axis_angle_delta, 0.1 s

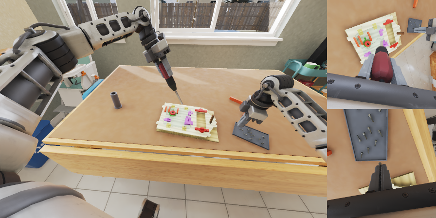R 548 -198 71, 3 6 -100, -100 6 -3, 2. L 559 169 251, 0 -50 -87, -42 -79 45, 34. Base. Head 20 42. Camera 119 28 458, 70 25 -67, 34 -94 0

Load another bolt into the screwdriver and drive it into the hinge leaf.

right position: 0.1 2.9 2.8; rotation: 0.18 -0.13 0.97 20.9; gripper: 0.0
left position: -0.2 -0.4 -0.6; rotation: -1.00 -0.03 -0.08 0.1; gripper: 0.0
base: 0.0 0.0 0.0
